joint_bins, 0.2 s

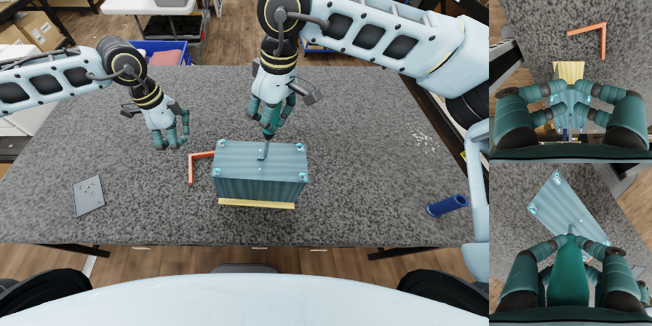R joints 98 27 -83 100 -82 100 120, 438 -56 1109, 1 -1 -100, -70 71 -1, 7, tips 21 -11 128, 19 12 129, -19 8 128, -19 -10 128. L joints 101 54 -103 109 -77 75 48, 453 170 1021, -2 -21 -98, 100 -7 0, 8, tips 19 12 110, 19 -12 110, -19 -12 109, -19 12 109. Torso joints 749. Base. Head 0 58. Camera 124 1 1435, 53 0 -85, 0 -100 0

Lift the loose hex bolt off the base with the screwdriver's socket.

128 128 128 128 128 128 128 0 128 128 128 128 128 128 128 128 128 128 128 128 128 128 128 128 128 128 128 18 128 128 128 128 128 128 128 128 128 128 128 128 128 128 128 128 128 128
